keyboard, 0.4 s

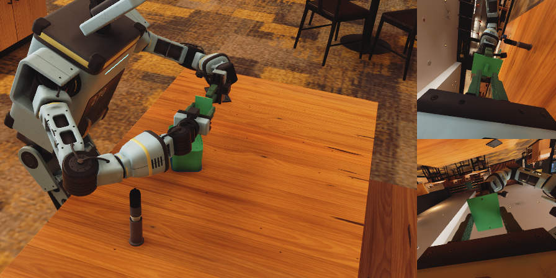R 30 847 1470, 32 0 95, -95 1 32, 59. L 51 847 1538, -32 1 -95, 0 100 1, 22. Base. Camera 1923, 3 55 84, 100 -6 0

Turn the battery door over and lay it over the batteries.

R> d1 w8 x8
